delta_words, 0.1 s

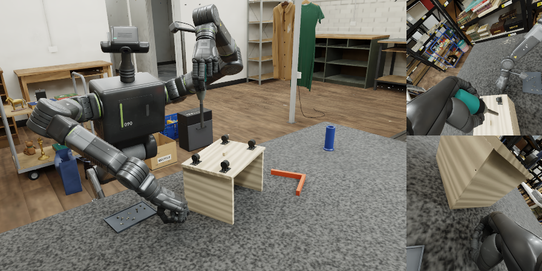R -111 591 805, 0 100 0, 99 0 17, 0, tips 18 40 106, 20 52 108, 6 44 67, -10 42 59, -21 40 54. L -16 199 959, 0 100 1, 8 0 100, 29, tips 17 -23 124, 24 -67 125, 7 -67 125, -10 -43 56, -22 -42 51. Base. Camera 600, -2 35 94, 100 4 0

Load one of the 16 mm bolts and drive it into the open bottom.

Rt500502499i500497498m500500500r500500500l501499501 L up 1 close 15t502473492i498515495m499512496r500500500l501501500 B500500500
